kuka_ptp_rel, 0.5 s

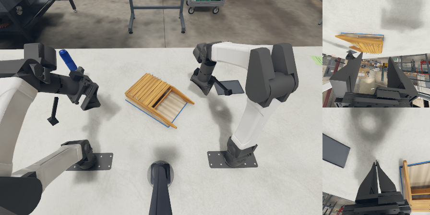R joints 16 16 103 57 93 -30, 373 -239 809, 10 -2 -100, -72 68 -9, 5. L joints -5 -37 121 68 59 -47, 247 256 940, 45 -48 -75, 75 66 3, 70. Camera -90 -1 1392, 55 -1 -84, -2 -100 0

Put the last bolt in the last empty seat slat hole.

R: PTP_REL {A1 15.35, A2 -8.64, A3 4.69, A4 -9.50, A5 -4.87, A6 10.30}
R: GRIP(0.0)
